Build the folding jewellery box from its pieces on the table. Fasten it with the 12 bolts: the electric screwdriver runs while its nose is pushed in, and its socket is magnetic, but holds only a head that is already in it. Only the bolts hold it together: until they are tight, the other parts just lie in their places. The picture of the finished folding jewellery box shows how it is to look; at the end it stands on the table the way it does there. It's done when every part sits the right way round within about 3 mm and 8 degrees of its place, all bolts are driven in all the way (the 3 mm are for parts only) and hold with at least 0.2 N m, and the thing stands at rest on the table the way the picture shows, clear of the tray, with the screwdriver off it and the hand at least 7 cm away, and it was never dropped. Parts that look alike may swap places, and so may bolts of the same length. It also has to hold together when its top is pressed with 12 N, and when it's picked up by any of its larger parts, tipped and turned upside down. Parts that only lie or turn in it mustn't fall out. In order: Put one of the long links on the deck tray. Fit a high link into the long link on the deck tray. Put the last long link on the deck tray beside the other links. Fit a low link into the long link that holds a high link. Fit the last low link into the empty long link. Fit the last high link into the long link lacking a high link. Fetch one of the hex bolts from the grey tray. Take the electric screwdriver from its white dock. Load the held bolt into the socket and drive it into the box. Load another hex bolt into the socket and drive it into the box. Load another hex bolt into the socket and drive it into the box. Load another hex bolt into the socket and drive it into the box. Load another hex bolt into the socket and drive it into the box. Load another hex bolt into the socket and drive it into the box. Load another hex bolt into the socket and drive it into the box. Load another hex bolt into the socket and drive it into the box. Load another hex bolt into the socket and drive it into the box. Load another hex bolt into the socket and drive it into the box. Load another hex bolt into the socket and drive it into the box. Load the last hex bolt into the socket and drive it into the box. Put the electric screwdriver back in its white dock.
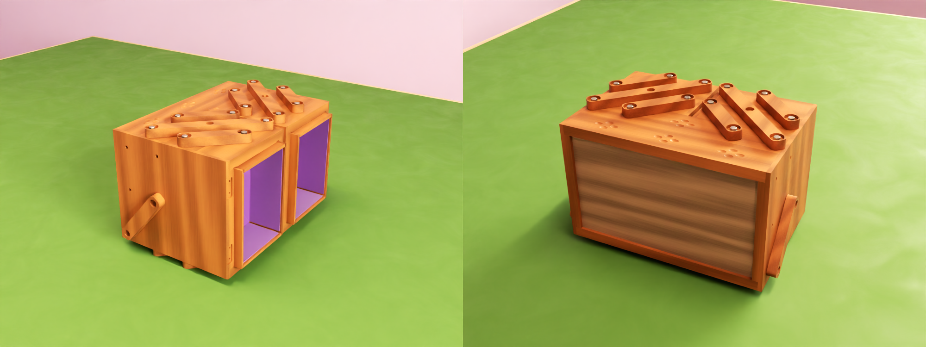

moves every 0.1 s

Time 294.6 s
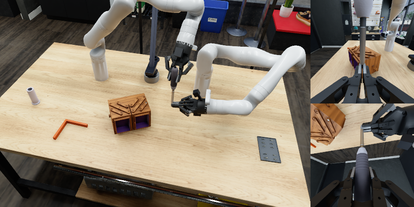C545 R522674459472576441590499457028e468616526 L525714460403514522522499598002e657662480

hold
hold
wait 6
R500500501
hold
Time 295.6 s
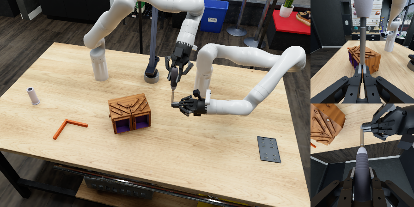C545 R522674459472576441590499457028e468616526 L525714460403514522522499598002e657662480

hold
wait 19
L500499500500500500503
hold
hold
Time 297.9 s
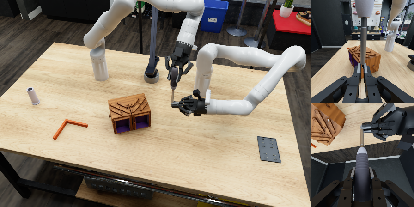C545 R523674460472576441590500457028e468616526 L525714460403515522522499598009e657662480

hold
R499499499 L502500500
R496494500 L508499498
R488492501 L518499495500500499500
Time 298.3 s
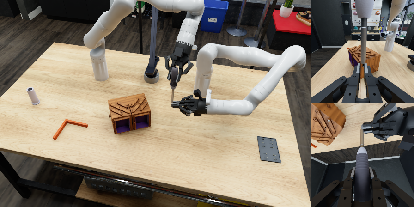C545 R522673460472576442590500457028e468615526 L526714460403514522522499598008e658661481

R475495503 L532502493500500496500
R464503504e463477501 L542506493499500493500
R457509503 L547511492498500488500
R455511504 L548514492497500484500e489458519
